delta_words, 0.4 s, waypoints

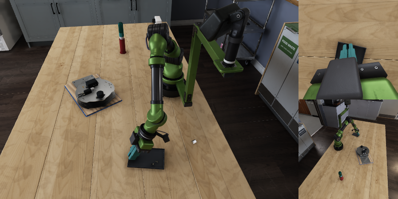R -71 740 507, -45 88 -14, -31 0 95, 6. Camera 765, 0 65 76, 100 0 0

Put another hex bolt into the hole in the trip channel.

R left 37 up 98 away 81 cw 13 close 6
